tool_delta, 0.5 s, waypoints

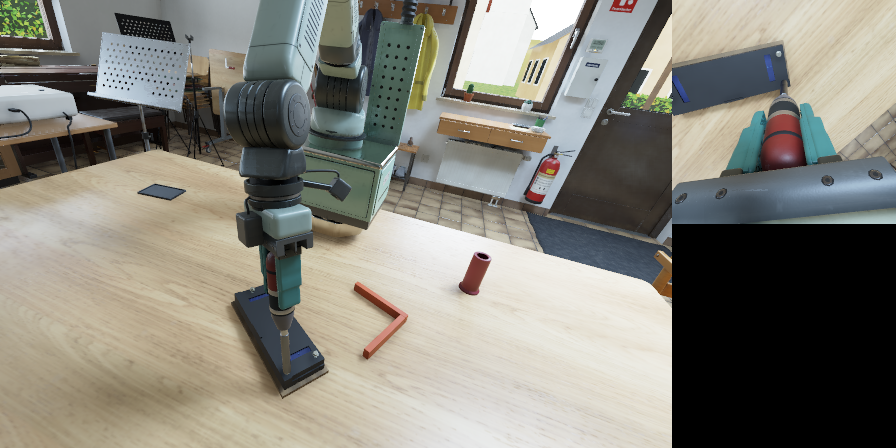R -39 288 318, 12 98 -18, 57 -21 -80, 35. Camera 458, 6 49 87, 99 -12 0

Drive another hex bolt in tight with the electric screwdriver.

R501458504466501501490
